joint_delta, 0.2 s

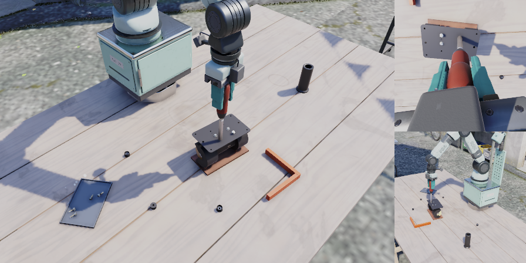R joints 9 27 1 110 -1 43 -16, 441 -97 254, 0 0 -100, 14 -99 0, 34. Camera 879 -612 814, -51 49 -71, 70 71 -1

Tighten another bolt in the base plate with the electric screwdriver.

R501502501502501496499466
